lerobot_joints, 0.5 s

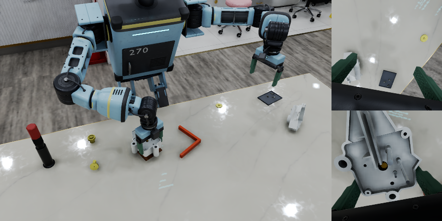R joints 99 29 -92 94 76 -81 44, 506 -122 56, 1 1 -100, -37 93 1, 93. L joints 118 69 -81 102 -86 102 -41, 474 407 267, 0 -1 -100, -96 -27 0, 110. Torso joints 424. Camera 1219 -309 910, -70 25 -67, 34 94 0
{"right_j1.pos": 99.4, "right_j2.pos": 29.2, "right_j3.pos": -91.9, "right_j4.pos": 93.6, "right_j5.pos": 75.8, "right_j6.pos": -80.9, "right_j7.pos": 43.9, "right_grip.pos": 85, "left_j1.pos": 117.7, "left_j2.pos": 68.7, "left_j3.pos": -80.5, "left_j4.pos": 101.9, "left_j5.pos": -86.0, "left_j6.pos": 101.6, "left_j7.pos": -40.6, "left_grip.pos": 100, "t1.pos": 424.4}

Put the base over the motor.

{"right_j1.pos": 98.8, "right_j2.pos": 28.9, "right_j3.pos": -92.1, "right_j4.pos": 93.1, "right_j5.pos": 75.4, "right_j6.pos": -80.4, "right_j7.pos": 43.7, "right_grip.pos": 75, "left_j1.pos": 117.7, "left_j2.pos": 68.7, "left_j3.pos": -80.5, "left_j4.pos": 101.9, "left_j5.pos": -86.0, "left_j6.pos": 101.6, "left_j7.pos": -40.6, "left_grip.pos": 100, "t1.pos": 424.4}
